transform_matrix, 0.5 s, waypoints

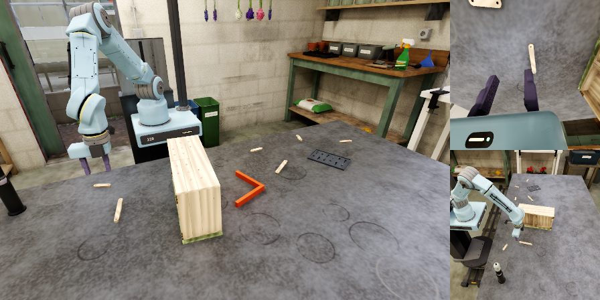R 557 -218 131, 0 0 -100, 13 99 0, 46. Base. Camera 1273 -123 521, -81 34 -48, 40 92 -2
matrix: -0.992 0.128 0.004 0.557 0.128 0.992 0.004 -0.218 -0.003 0.005 -1.000 0.131; gripper: 0.046
base: 0.000 0.000 0.000

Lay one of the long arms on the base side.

matrix: -0.987 0.164 0.001 0.587 0.164 0.987 0.004 -0.176 0.000 0.004 -1.000 0.079
